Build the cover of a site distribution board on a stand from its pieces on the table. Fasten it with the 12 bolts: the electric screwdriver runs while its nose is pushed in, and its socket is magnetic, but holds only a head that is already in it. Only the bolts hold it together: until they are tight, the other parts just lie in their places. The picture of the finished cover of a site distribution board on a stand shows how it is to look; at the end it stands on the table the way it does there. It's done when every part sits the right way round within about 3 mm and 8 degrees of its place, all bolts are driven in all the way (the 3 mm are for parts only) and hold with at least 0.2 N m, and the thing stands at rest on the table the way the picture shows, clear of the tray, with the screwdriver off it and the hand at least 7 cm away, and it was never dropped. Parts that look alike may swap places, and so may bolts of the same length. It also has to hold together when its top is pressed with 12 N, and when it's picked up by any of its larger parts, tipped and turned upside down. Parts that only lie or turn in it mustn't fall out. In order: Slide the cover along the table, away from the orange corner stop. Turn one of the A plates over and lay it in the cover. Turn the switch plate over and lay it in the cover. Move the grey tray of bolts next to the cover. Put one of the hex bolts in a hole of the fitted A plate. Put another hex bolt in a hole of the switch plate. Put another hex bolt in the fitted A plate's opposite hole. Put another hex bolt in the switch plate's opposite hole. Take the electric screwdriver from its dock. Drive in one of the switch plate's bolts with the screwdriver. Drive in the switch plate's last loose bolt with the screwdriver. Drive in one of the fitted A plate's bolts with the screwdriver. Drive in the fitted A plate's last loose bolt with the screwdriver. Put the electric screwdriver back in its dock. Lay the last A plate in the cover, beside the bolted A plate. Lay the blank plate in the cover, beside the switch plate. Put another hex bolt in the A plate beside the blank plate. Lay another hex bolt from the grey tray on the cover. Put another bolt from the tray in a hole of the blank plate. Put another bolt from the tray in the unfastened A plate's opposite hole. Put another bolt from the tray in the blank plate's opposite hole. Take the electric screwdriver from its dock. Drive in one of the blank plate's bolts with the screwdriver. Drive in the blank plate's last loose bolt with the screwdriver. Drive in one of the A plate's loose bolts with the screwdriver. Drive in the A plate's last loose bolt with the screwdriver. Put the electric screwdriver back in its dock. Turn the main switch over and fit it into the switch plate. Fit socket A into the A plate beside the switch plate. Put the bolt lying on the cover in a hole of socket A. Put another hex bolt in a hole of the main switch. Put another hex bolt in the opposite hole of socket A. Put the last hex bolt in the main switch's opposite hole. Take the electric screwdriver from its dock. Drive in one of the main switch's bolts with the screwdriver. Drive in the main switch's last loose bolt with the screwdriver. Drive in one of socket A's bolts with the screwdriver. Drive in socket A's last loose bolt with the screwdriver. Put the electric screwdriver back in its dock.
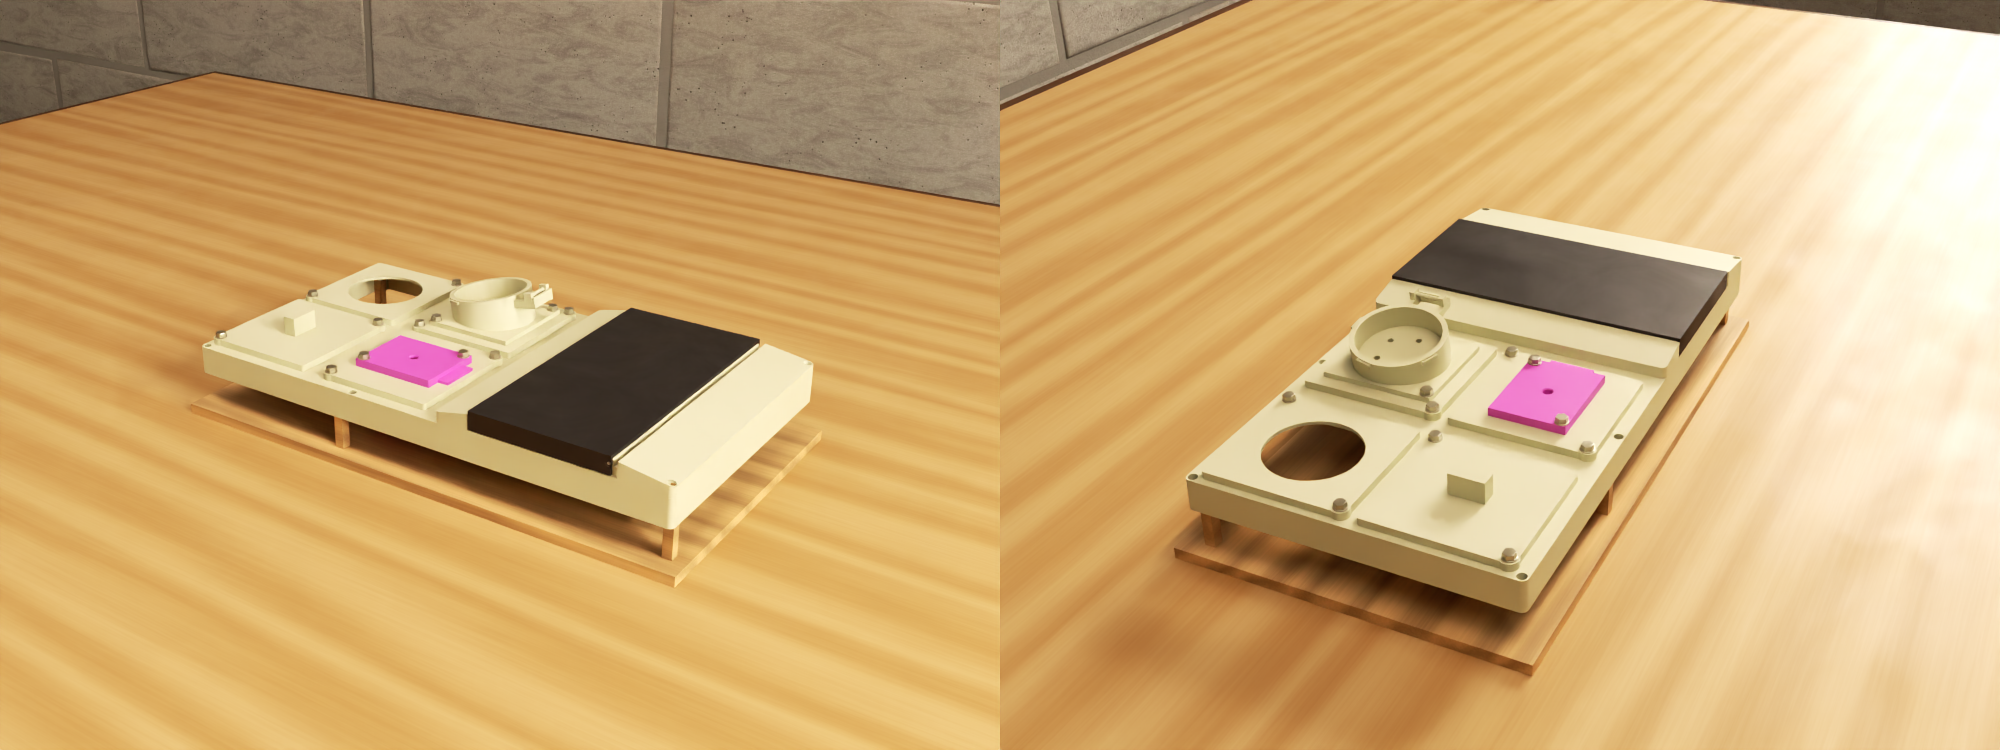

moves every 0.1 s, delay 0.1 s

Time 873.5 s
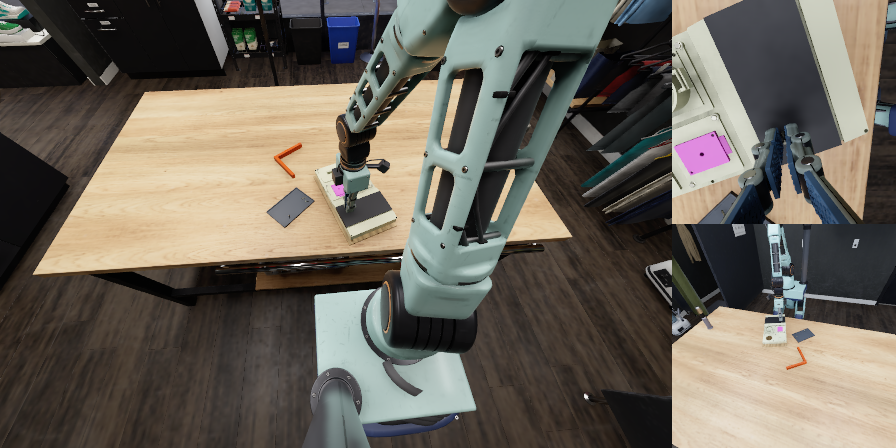C560 R511647351499600499531500405007e532505304

hold
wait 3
R500501500
R500502500
R500503500
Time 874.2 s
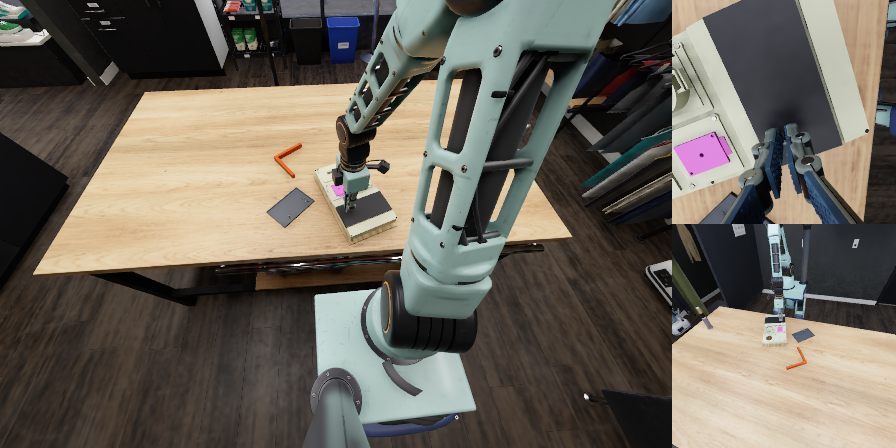C560 R511647351499600499530500405007e532505304

R500503500
R500503500
R500503500
R500500500
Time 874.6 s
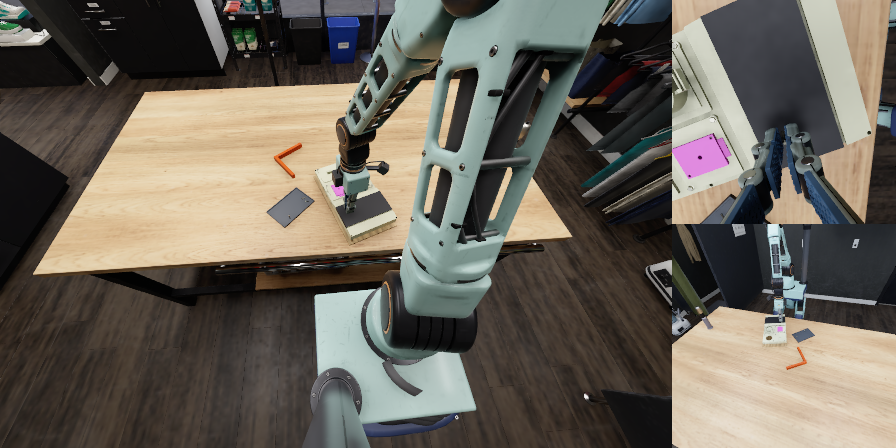C560 R511648351499600499531500405007e532506305

R500500500500500500497
hold
hold
hold
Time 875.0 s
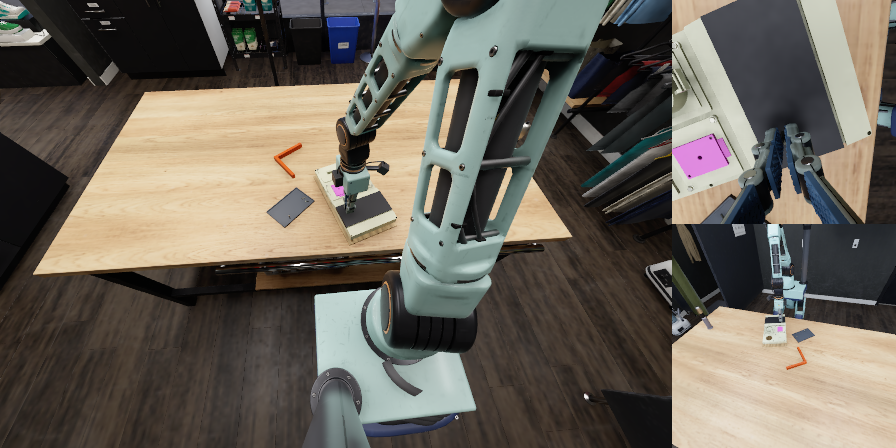C560 R511648351499600500531500405006e532506305

hold
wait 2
R500500500500500500505
hold
hold
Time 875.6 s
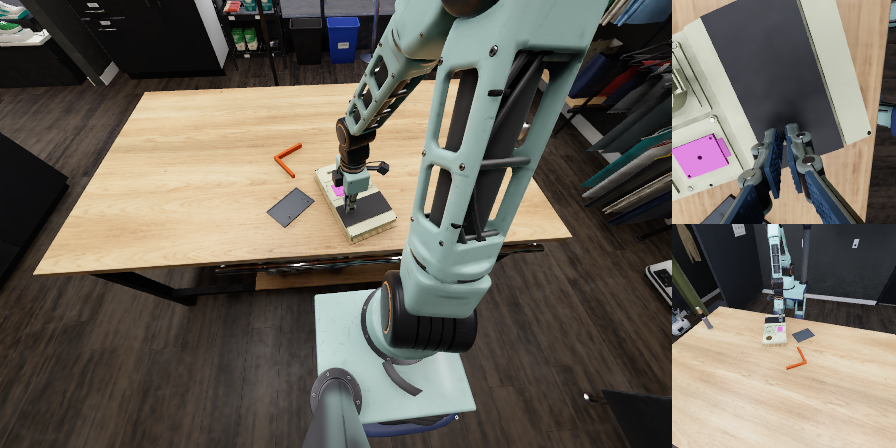C560 R511648351499600499531500405012e532506306

hold
R500500500
R500498500500500499500
R499495499501500496500
R498494499504499489500
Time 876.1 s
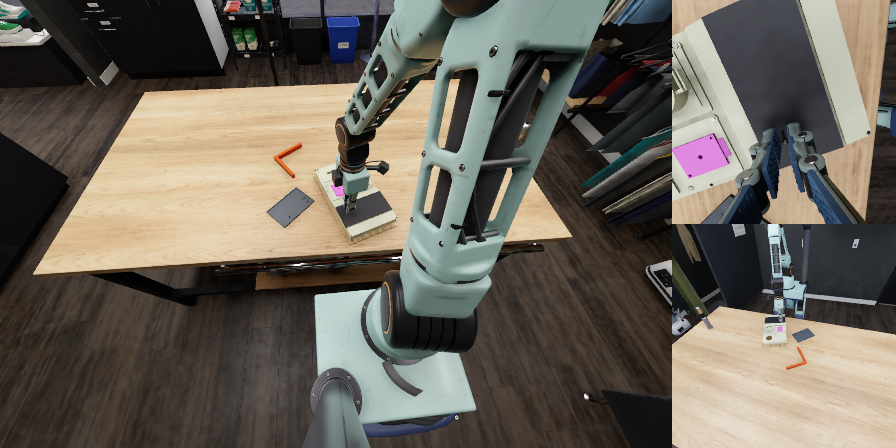C560 R511647351500600500530500405011e532506305

R498495498506499481507
R497497499508500474500e461505502
R497499500510500470513
R496500501512500467500
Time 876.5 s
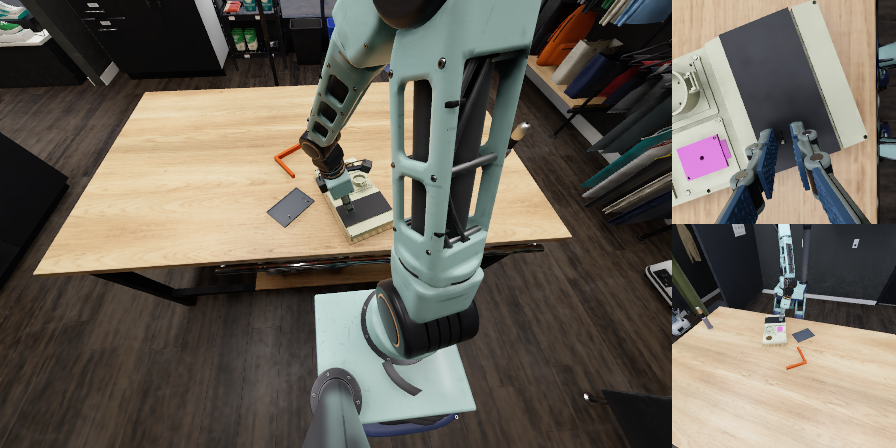C560 R511646350530595509531499405021e520506303

R495499500512500465504
R495499500513500464500
R495500499513500464500e430555516
R495500498512499464500
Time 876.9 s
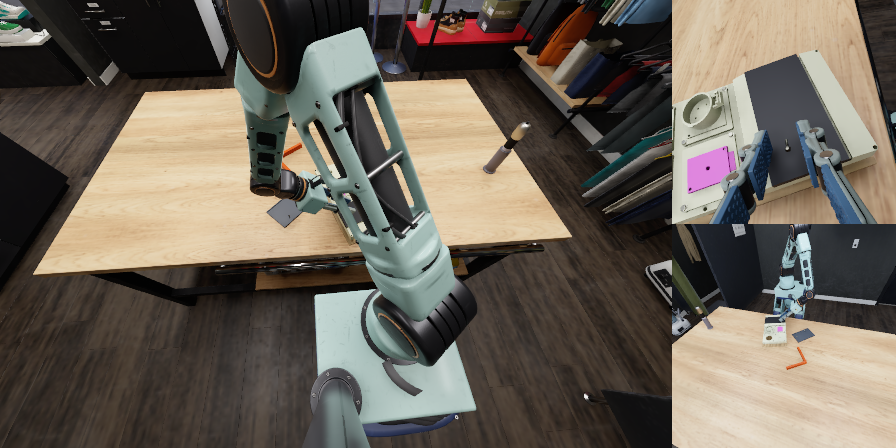C560 R509646350568570522531500405031e493519309

R496499499511499467500
R497499499509500474500
R498500498506500483500
R500500499503500492504
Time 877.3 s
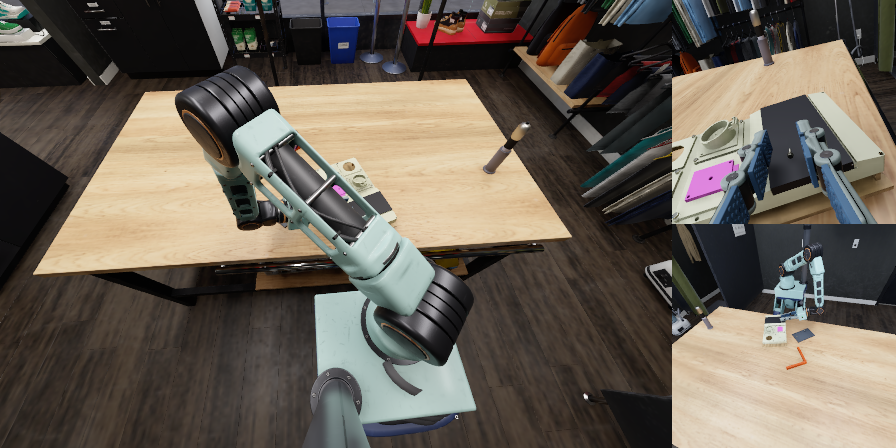C560 R508645350592524530531501405031e469544312

R500500500
hold
hold
R500500500499499499497
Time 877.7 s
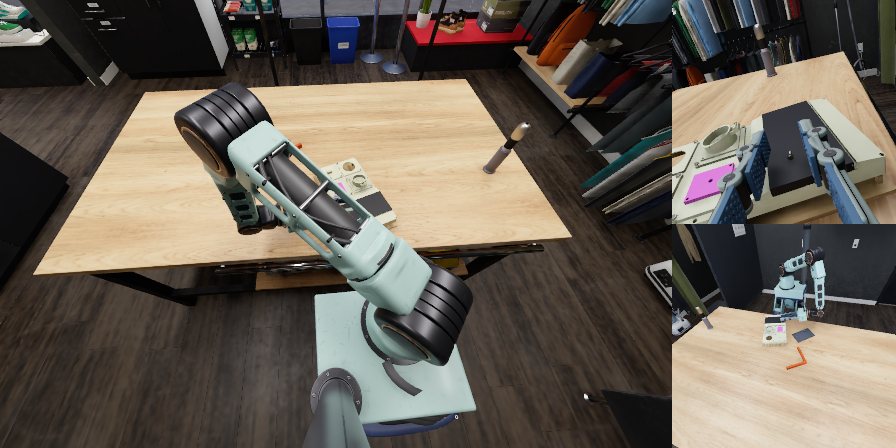C560 R507645350593520531531501405035e466548312

hold
R500501500500500500500
hold
R500500500
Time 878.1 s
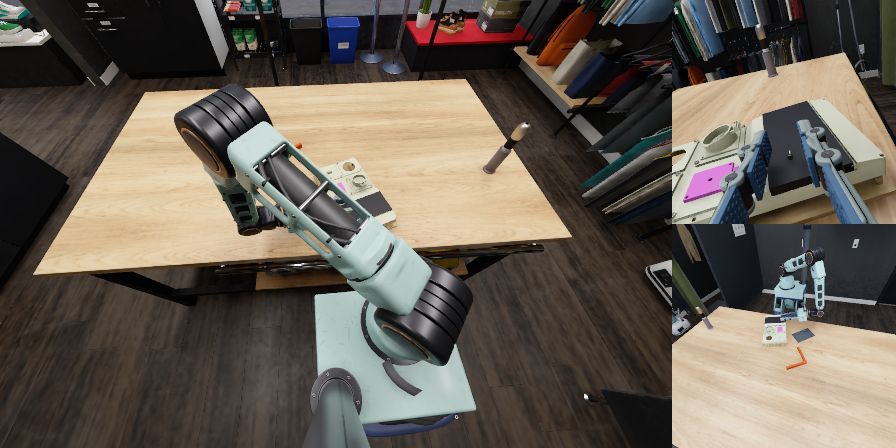C560 R507645350593520531532500405032e466549312

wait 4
R500500500500500500490
R500502499
R500504499500501500480
R499505500
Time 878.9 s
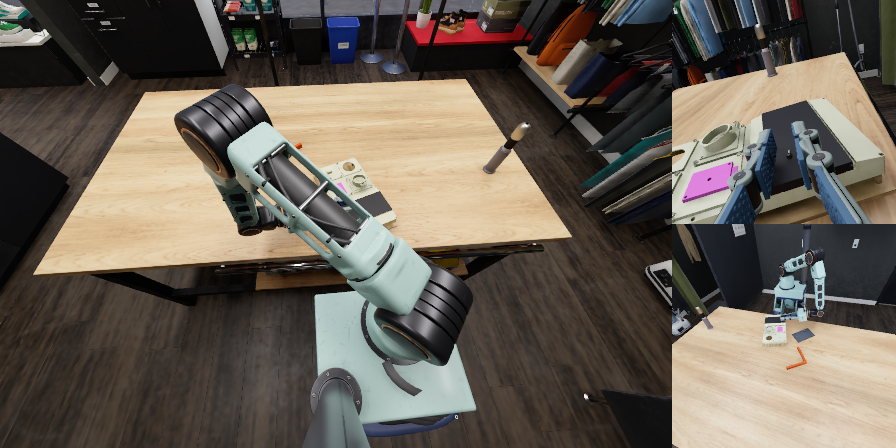C560 R507646350593520531531500405017e466549312

R499504500
R500503500
R500503500
R500503500
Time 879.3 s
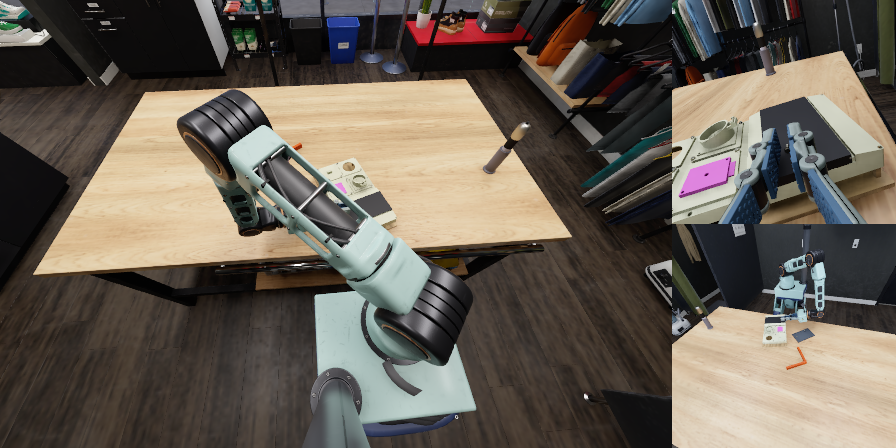C560 R507648350593520530531501405012e465551313

R500504499
R500504499
R500503500
R500503500
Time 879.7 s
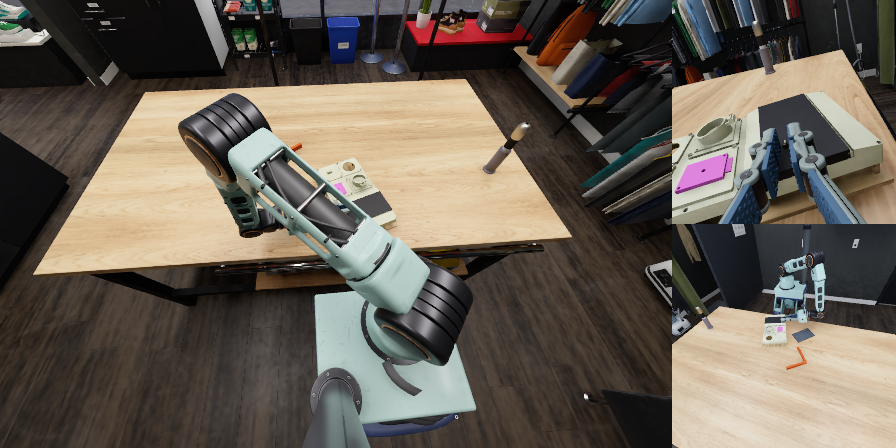C560 R507649349593520530531500405012e465552313

R500503500
R500500500
hold
hold
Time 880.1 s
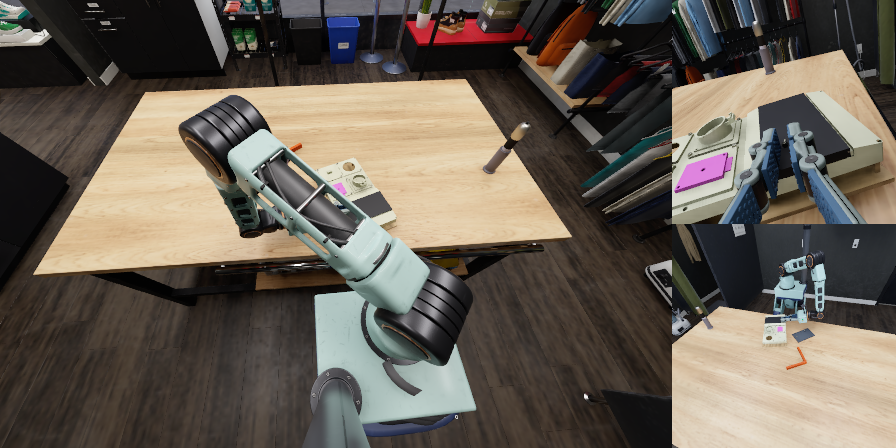C560 R507649349593520530531501405012e464553313

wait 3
R500500500500500500488
hold
R500500500500501500500
hold
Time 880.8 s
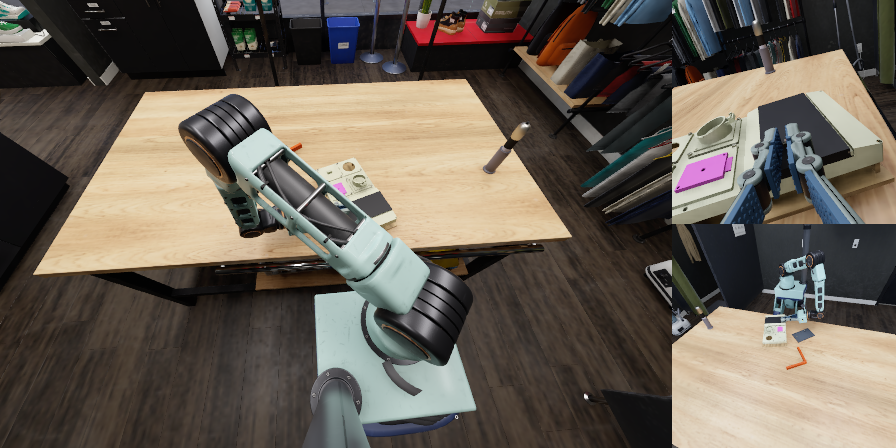C560 R507649349593520530531501405006e465552313

hold
hold
hold
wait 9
R500498500
